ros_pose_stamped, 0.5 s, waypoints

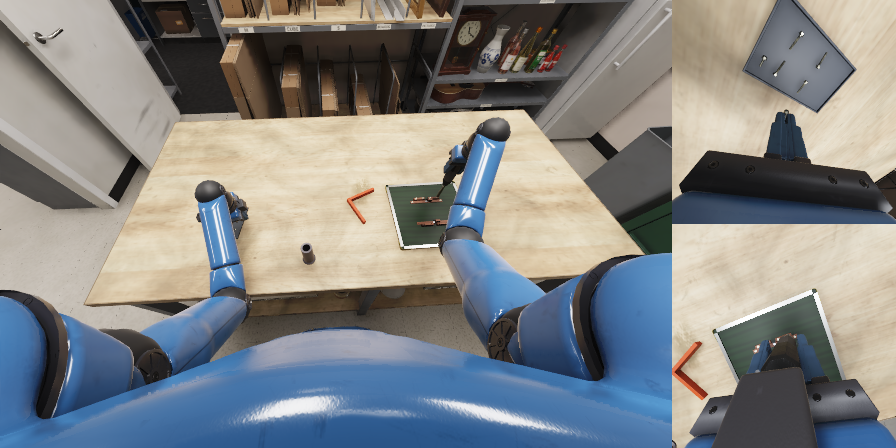R 664 -461 180, 34 -6 -94, -17 -99 0, 37. L 581 322 58, 27 -4 -96, 93 27 25, 2. Base. Camera 97 -3 773, 52 -3 -86, -6 -100 0
right_pose: {position: {x: 0.6641, y: -0.4606, z: 0.1804}, orientation: {x: 0.981, y: -0.083, z: 0.173, w: 0.016}}
right_gripper: {position: 0.0373}
left_pose: {position: {x: 0.5811, y: 0.3224, z: 0.0584}, orientation: {x: 0.599, y: 0.789, z: 0.068, w: 0.119}}
left_gripper: {position: 0.0017}
base: {forward: 0.0000, left: 0.0000, turn_left: 0.000}

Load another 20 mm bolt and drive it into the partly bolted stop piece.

right_pose: {position: {x: 0.6643, y: -0.4604, z: 0.1756}, orientation: {x: 0.981, y: -0.084, z: 0.172, w: 0.016}}
right_gripper: {position: 0.0272}
left_pose: {position: {x: 0.5698, y: 0.2024, z: 0.0806}, orientation: {x: 0.401, y: 0.877, z: -0.004, w: 0.265}}
left_gripper: {position: 0.0000}
base: {forward: 0.0001, left: -0.0001, turn_left: 0.000}
